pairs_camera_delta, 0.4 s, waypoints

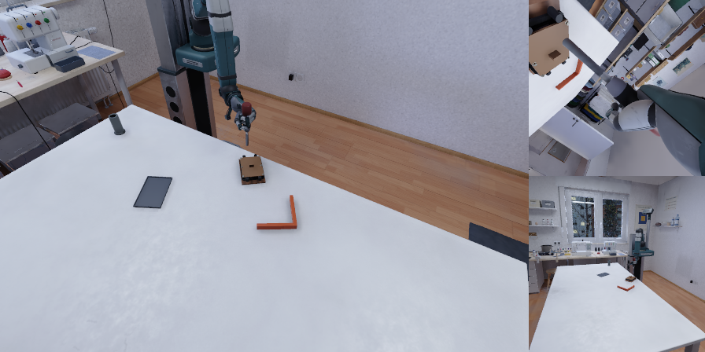R -89 -175 987, -26 68 -68, 97 16 -21, 0, tips 35 65 102, 20 40 65, 5 40 63. Base. Camera 780, 2 -70 -71

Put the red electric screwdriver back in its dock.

position x=+3 y=-30 z=+31 rotation rx=+0.0 ry=-1.3 rz=-1.3 thumb thumb_x=+0 thumb_y=+1 thumb_z=+0 index index_x=+1 index_y=+9 index_z=-6 middle middle_x=+0 middle_y=+6 middle_z=-5 | base forward=+0 left=+0 turn_left=+0.0
